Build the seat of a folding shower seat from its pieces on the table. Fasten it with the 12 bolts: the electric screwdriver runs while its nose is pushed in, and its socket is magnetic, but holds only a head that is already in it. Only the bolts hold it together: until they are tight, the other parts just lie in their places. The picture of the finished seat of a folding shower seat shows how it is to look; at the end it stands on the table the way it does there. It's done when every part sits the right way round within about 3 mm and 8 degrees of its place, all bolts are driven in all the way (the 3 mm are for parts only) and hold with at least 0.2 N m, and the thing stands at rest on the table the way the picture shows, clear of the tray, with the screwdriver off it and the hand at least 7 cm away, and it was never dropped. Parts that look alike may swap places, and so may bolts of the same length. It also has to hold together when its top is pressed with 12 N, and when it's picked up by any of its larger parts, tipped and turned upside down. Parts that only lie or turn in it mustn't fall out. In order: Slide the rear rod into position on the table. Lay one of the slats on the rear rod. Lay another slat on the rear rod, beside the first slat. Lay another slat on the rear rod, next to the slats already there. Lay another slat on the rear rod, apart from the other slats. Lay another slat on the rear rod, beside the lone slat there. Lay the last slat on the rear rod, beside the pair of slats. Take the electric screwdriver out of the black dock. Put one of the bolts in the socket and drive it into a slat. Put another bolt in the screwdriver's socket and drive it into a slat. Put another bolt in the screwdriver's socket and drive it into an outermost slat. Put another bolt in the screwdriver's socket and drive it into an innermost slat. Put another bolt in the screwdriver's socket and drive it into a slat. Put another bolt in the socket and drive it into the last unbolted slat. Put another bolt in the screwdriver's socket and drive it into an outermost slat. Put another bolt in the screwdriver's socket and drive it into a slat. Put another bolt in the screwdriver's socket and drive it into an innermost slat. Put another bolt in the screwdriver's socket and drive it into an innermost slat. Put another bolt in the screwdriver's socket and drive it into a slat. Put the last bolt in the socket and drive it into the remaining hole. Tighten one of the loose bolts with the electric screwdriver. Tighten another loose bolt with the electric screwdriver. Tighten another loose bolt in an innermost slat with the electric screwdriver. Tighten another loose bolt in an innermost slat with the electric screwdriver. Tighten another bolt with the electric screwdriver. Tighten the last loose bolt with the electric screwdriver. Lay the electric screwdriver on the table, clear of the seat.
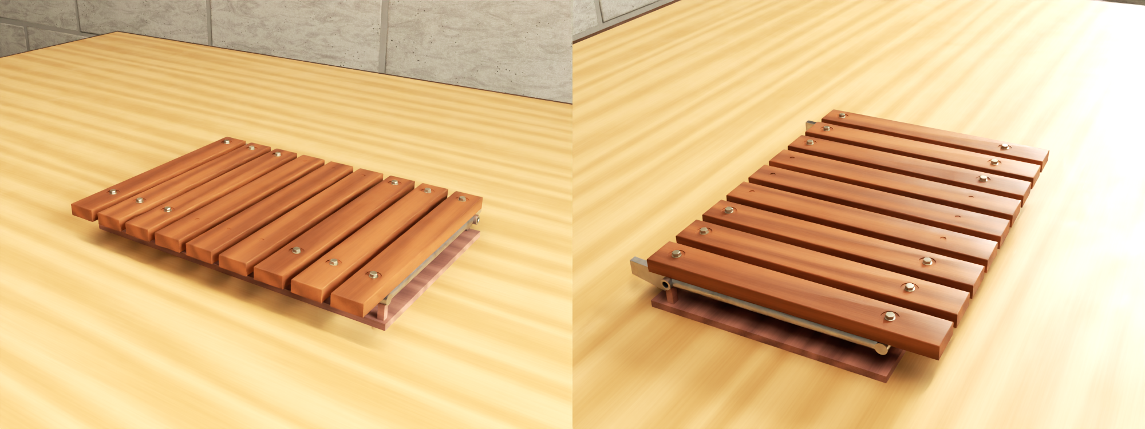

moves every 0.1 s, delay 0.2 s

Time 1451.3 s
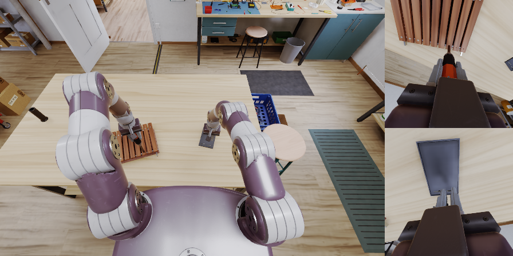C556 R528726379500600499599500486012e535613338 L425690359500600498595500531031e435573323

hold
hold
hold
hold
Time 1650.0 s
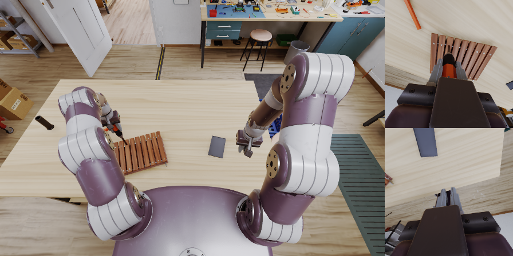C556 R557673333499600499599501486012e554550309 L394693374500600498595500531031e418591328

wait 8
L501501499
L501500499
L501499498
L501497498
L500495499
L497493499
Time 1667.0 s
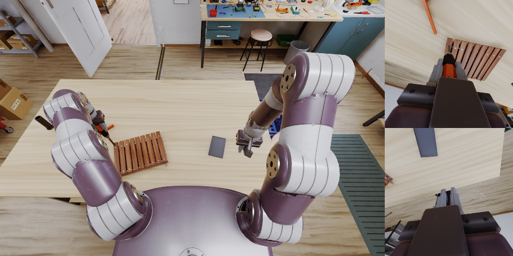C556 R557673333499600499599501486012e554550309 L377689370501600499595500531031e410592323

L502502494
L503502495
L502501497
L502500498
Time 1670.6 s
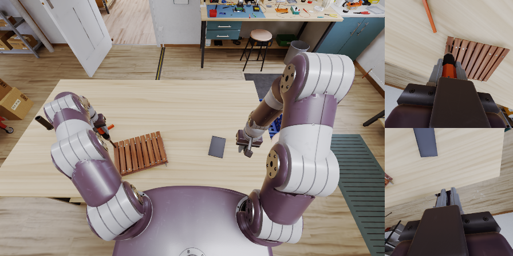C556 R557673333499600499599501486012e554550309 L378692369500600499595500531031e409593324

hold
hold
L501502499
hold
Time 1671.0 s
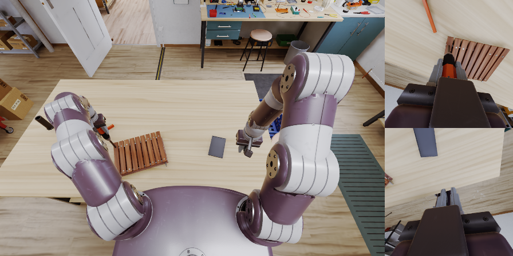C556 R557673333499600499599501486012e554550309 L377693369501600499595500531031e409594324

hold
hold
hold
L501502499
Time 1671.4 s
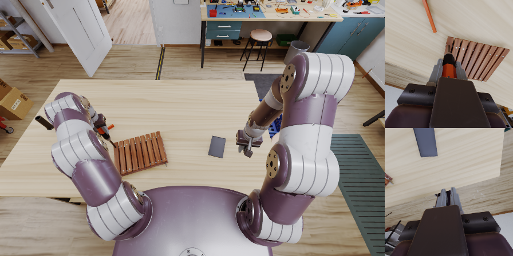C556 R557673333499600499599501486012e554550309 L377693369500600498595500531031e409594324

hold
L501502499
hold
hold
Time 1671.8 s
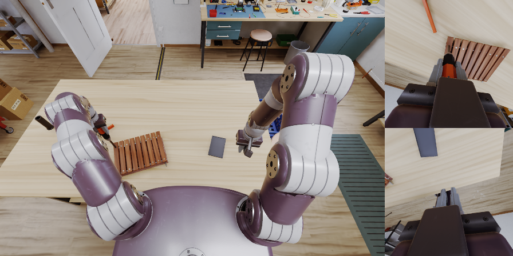C556 R557673333499600499599501486012e554550309 L378693369500600498595500531031e409594324

hold
hold
hold
hold
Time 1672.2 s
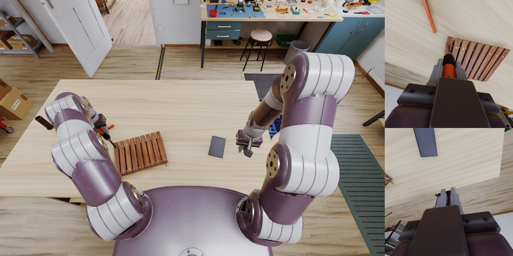C556 R557673333499600499599501486012e554550309 L378693369500600498595500531031e409594324

hold
hold
hold
hold
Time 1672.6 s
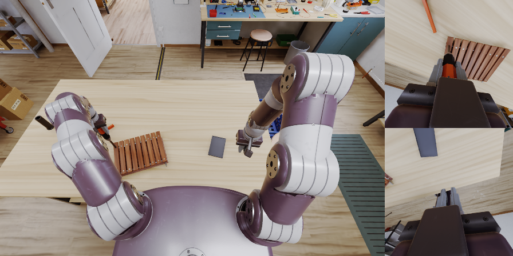C556 R557673333499600499599501486012e554550309 L378693369500600498595500531031e409594324

hold
hold
hold
L501502499
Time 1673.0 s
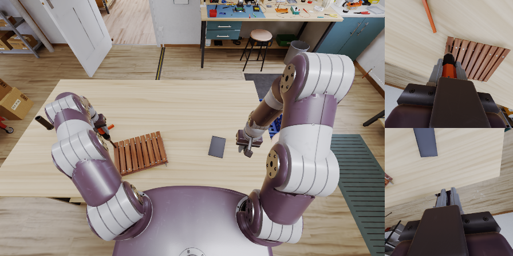C556 R557673333499600499599501486012e554550309 L378693369500600498595500531031e409594324

hold
hold
hold
L500502499
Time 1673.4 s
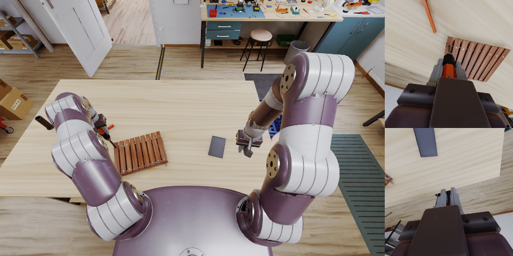C556 R557673333499600499599501486012e554550309 L378693369500600498595500531031e409594324

hold
hold
hold
hold
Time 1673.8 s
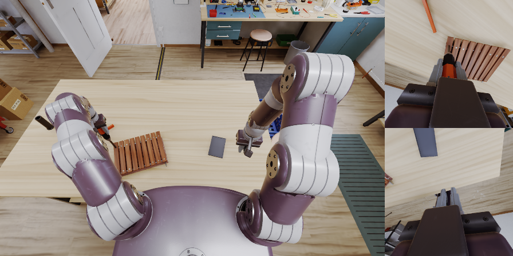C556 R557673333499600499599501486012e554550309 L377693369501600498595500531031e409594324

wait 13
L501501499
L501500499
L501498499
L500497499
L500496499
L500493499
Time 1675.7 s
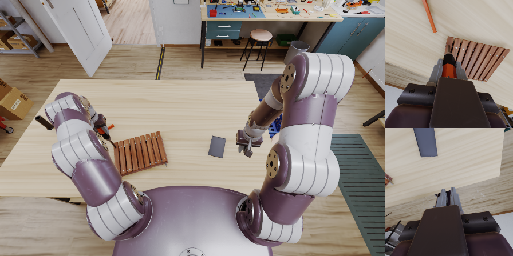C556 R557673333499600499599501486012e554550309 L378693369500600498595500531031e409594324

L501489499
L501485499
L501486498
L501487499
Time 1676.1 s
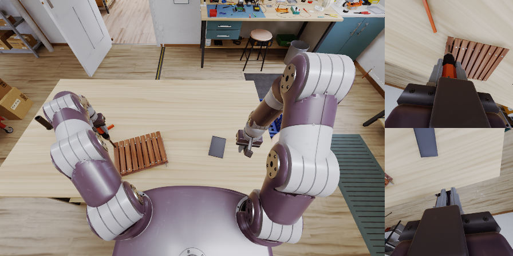C556 R557673333499600499599500486012e555550308 L378690368501600499595500531031e410591323

L501491499
hold
hold
hold
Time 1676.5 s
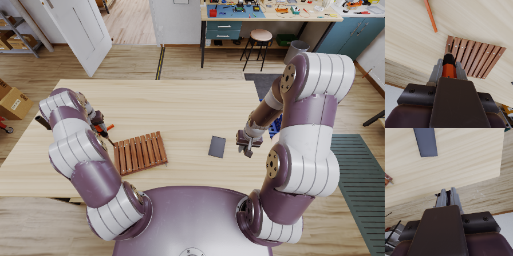C556 R557673333499600499599501486012e554550309 L378686368501600499595500531031e410589322

L501497499
hold
hold
hold
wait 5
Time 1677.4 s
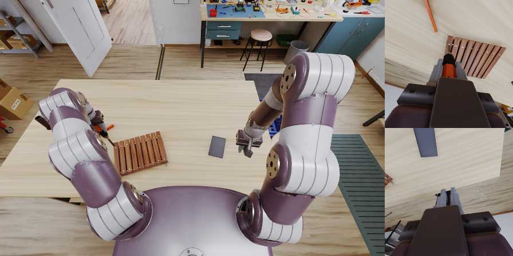C556 R557673333499600499599501486012e554550309 L378686368501600499595500531031e410589322

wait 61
R501501500501500500500 L503498499
R500505503504499499500 L508498498500502500500
R498510507507498499540 L515497498500504500500
R496514511510498499540 L522497498500506500500
R495517514513497499540e494516505 L527497497500507500500
R491522519518495498500e492524502 L535497496500509500500
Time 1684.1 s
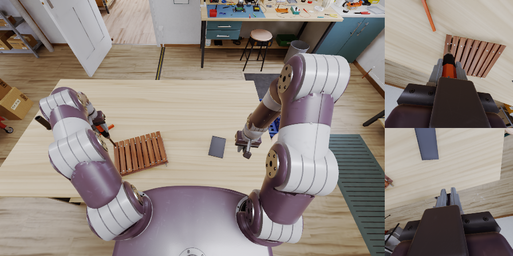C556 R556676336501600507599500488032e554553312 L382686368500600499596500527031e413586323

R485525525524494499500 L544497495500512499500e522484502
R480523528527493500500e487537517 L548496495500514499500
R475522528529491500500 L548497496500514499500e524485504
R470517524530490501500e480549514 L549499495499515499500
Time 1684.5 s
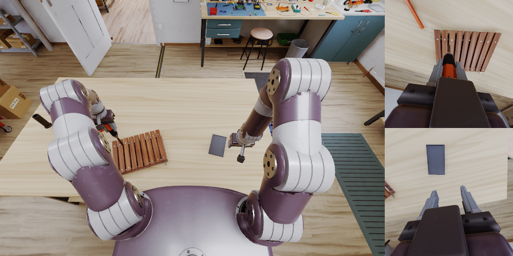C556 R551683346502593536600500496056e549562317 L398682367500600499599500512031e423576322

R465510520530490502500 L548497497500515500500e526489503
R460507512530489504500e475554506 L549498495499515500500
R456503507530487506500 L549496497500516499500e526491504
R454501499528486507500e473555496 L548498496500517499500
